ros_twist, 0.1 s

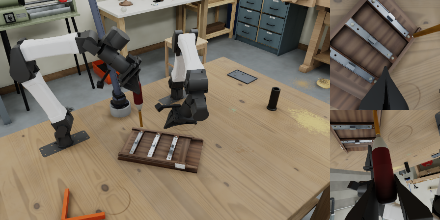R 221 -21 239, 39 61 -69, -83 55 2, 35. L 320 40 91, -33 -28 -90, -90 37 22, 0. Camera 1027 -464 782, -67 47 -58, 59 81 -2

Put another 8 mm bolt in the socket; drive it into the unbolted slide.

right_twist: {linear: {x: 0.006, y: -0.021, z: -0.031}, angular: {x: -0.06, y: -0.04, z: 0.10}}
right_gripper: {position: 0.030}
left_twist: {linear: {x: -0.117, y: -0.184, z: -0.084}, angular: {x: 0.25, y: 0.31, z: -0.41}}
left_gripper: {position: 0.000}
